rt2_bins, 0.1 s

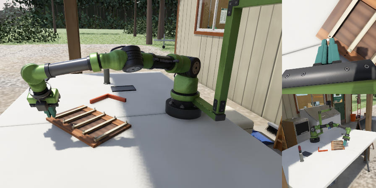R 571 13 47, -6 -52 -85, -99 12 -1, 6. Camera 393 787 382, -22 -92 -33, -97 22 2

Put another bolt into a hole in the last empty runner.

0 128 128 128 128 128 128 254
